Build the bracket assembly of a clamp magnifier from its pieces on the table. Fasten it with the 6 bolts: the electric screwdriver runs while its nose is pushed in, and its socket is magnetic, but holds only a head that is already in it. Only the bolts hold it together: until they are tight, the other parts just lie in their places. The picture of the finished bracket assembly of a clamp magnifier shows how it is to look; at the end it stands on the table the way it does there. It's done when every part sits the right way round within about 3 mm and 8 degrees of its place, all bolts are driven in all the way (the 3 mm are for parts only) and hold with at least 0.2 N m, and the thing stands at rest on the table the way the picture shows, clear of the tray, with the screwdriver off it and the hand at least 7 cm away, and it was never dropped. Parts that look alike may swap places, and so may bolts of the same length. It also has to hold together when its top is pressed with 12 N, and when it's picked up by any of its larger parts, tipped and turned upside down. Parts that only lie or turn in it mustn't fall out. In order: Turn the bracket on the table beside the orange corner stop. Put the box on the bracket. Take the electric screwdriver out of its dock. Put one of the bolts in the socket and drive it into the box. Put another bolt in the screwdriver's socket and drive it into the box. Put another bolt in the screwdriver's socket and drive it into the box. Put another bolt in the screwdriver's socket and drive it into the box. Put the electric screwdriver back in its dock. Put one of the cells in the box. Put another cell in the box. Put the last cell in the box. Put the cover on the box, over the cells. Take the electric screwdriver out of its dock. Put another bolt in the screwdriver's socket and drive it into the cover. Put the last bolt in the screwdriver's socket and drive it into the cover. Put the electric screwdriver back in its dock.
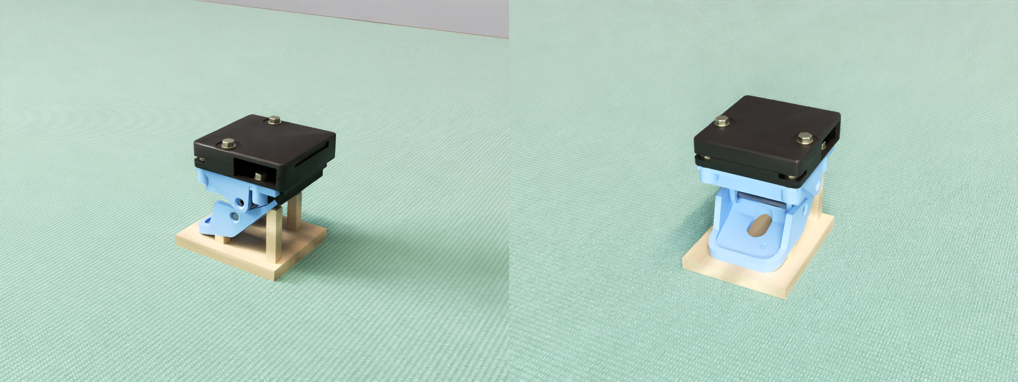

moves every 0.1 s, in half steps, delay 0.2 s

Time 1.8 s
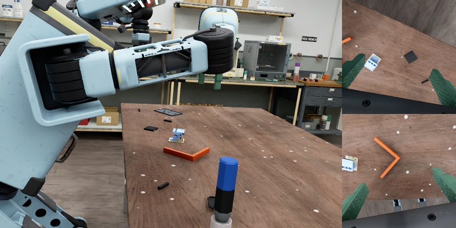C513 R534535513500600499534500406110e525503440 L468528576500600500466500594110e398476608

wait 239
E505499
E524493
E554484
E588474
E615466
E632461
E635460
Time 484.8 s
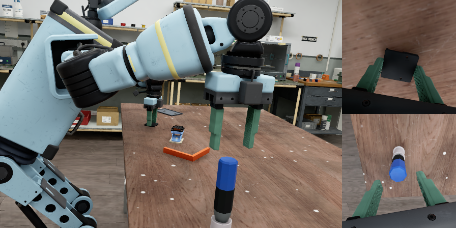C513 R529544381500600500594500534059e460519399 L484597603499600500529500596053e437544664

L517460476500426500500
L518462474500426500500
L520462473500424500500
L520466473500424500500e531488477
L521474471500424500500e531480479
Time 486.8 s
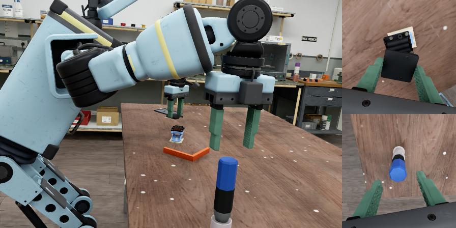C513 R529544381500600500594500534059e460519399 L510578570500600500442500418053e467535633

L501516498500458500500
L498512499500472500500
L499506502500486500500
L499502502
hold
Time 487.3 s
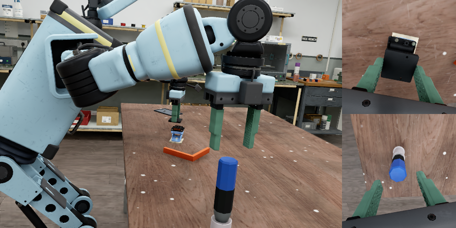C513 R529544381500600500594500534059e460519399 L510582569501600500480500402053e467539631

L500500500500500500500
L500500500
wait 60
L502504501497500501500
L506508502493500502500
L510514501489500502500
L510518501486500504500
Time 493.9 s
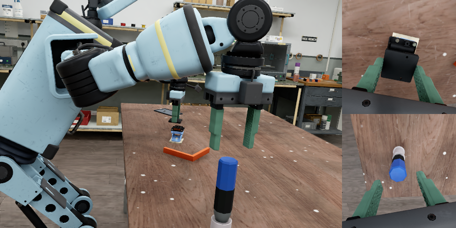C513 R529544381500600500594500534059e460519399 L510582569500600499481499402053e466539631

L508514501487500502500
L506510500491500501500
L503510499
L502510501
L500508500
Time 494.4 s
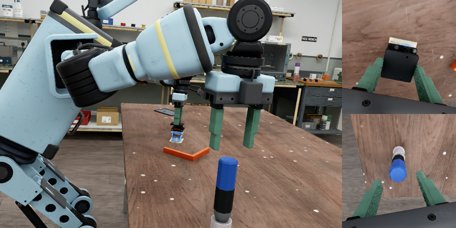C513 R529544381500600500594500534059e460519399 L513586569498599488481488403053e464543633

L500508500
L500506500
L501504498
hold
L499500497
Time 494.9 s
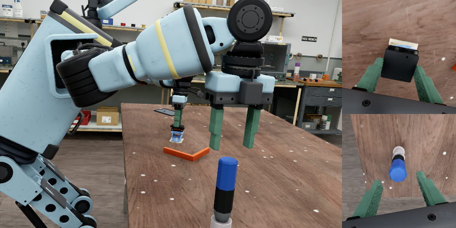C513 R529544381500600500594500534059e460519399 L513588569498599489481488403053e464544633

L499500496
L499500496
L499500496504500499500
L499500497507500498500
L499500497510500497500
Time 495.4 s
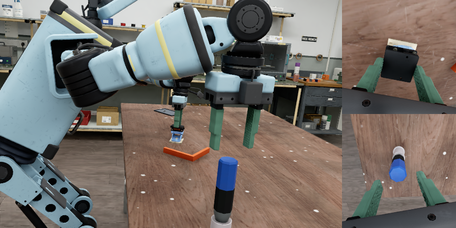C513 R529544381500600500594500534059e460519399 L513588569498599489481489402053e464544633

L500502500511500493500
L500502500510500489500
L498502499507500487500
L498502499502500488500
L500502500
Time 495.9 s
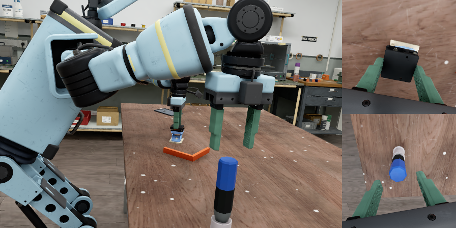C513 R529544381500600500594500534059e460519399 L512589568505600498480499402053e466543631

L502502501499500497500
L504500499
L507500498
L507500498
L504500499501500503500
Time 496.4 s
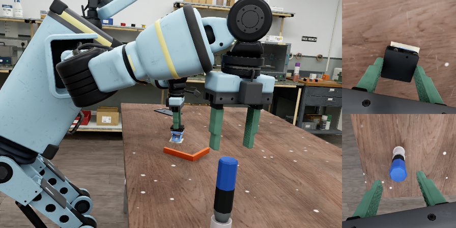C513 R529544381500600500594500534059e460519399 L513589568509600498481500402053e465543632

L503502499502500507500
L503502499501500509500
L503502499501500509500
L500502500502500507500
L500504500502500505500
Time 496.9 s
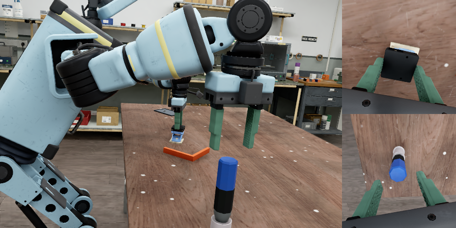C513 R529544381500600500594500534059e460519399 L514589568504600499480500402053e466542630

L500506500
L500506500
L499508502
L499510502
hold
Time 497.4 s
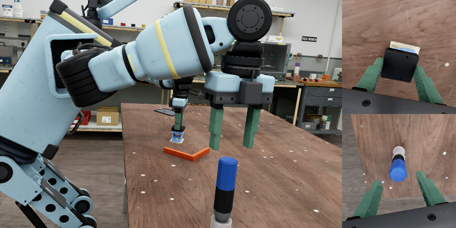C513 R529544381500600500594500534059e460519399 L514589568501600500480500402053e467542628

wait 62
R500504500
R500510500500500500503
R500520500500502500500
R500532500500502500492
R500542500500502500500
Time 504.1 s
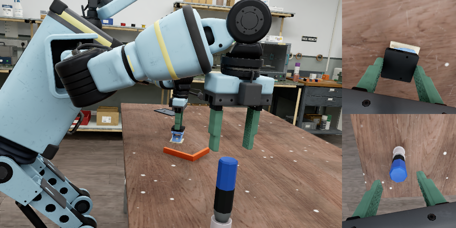C513 R529545381500600500594500534062e459519399 L514589568501600500480500402053e467542628

R500550500500502500495
R502556501
R502560501500500500496
R500556500
R501546498500500500496e492510497
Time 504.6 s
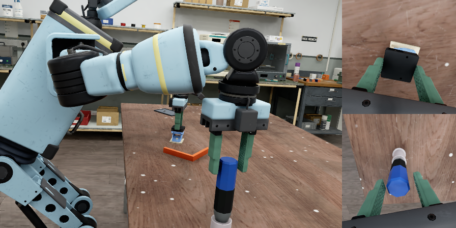C513 R529557381500600500595500532049e455520398 L514589568501600500480500402053e467542628

R501534498
R503522499
hold
hold
R500500500
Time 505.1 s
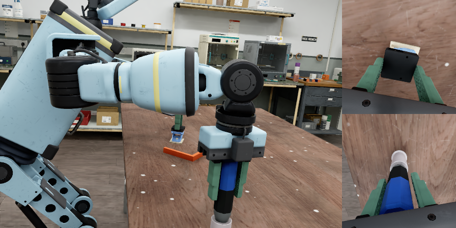C513 R529569381500600500595500532041e453521397 L514589568501600500480500402053e467542628

hold
R502502501
R502502501
hold
R500500500500500500460
hold
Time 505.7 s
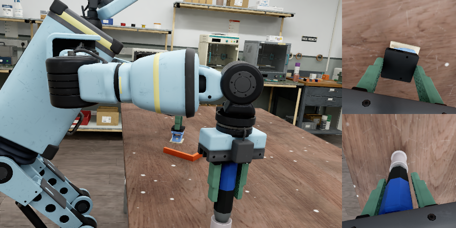C513 R529569381500600500595500532041e454521397 L514589568501600500480500402053e467542628

hold
hold
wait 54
R502500501
R502494501 L499508502
R499484502
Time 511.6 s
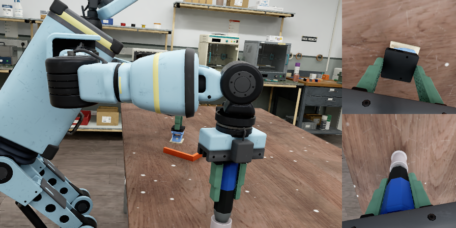C513 R529569381500600500595500532033e453521397 L514589568501600500480500402053e467542628

R499468502 L499506502
R497450501 L499504502
R499434502 L499502502
R500422500
R502420501
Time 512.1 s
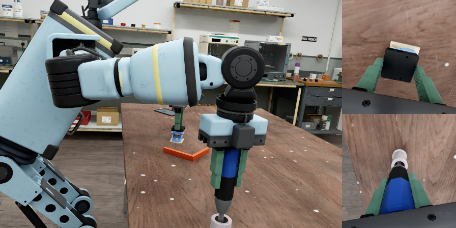C513 R529561381500600500595500532033e454521397 L514589568501600500480500402053e467542628

R501426503
R501440509 L500502500501498503514
R500458517500498500500e508488503 L500502500501498503512
R498472523e496480501 L500502500500500500500
R496488535500494500500 L500500500e501500504
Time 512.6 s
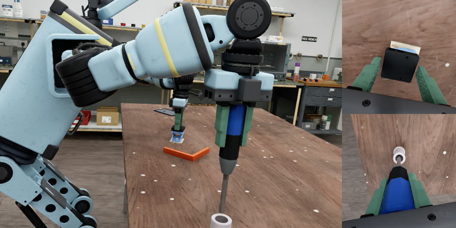C513 R529542382500600500595500533033e460519399 L514590568499600501481500402066e467542628

R492504552500486500500e476488496 L497500501
R494518566500472500500 L497490501
R496530571500460500500 L501476503
R505538576502452501500 L499478510500498500500
R512532579502446501500 L499472521500496500500
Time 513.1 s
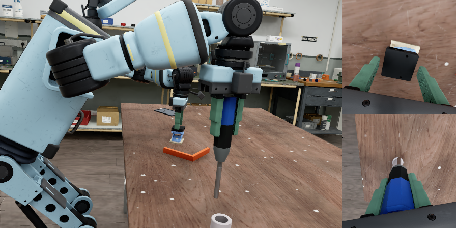C513 R528543396500600499588500548033e455515398 L513588568500600500481500402065e467541628

R521522584502442501500 L496478541500494500500
R533510588501442498500 L493486561500490500495
R538502590501442498500 L491492580500486500500
R538500590500442500500 L489498590500484500495
R538498590500442500500 L487502595500484500500
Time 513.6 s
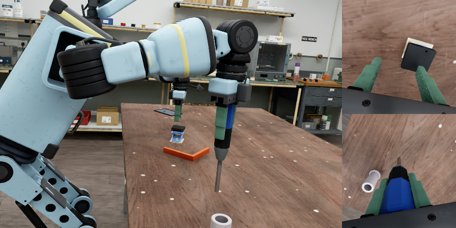C513 R533550419500600500552500586033e459516399 L513583579500600500487500401060e464538635

R538496585500442500500 L489502598500484500494
R531496587500442500500 L489500596500482500500
R520494592500442500500 L488500589499484502494
R507492594500442500500 L486500588499484502500
R496490594502442501500 L486500595500484500494
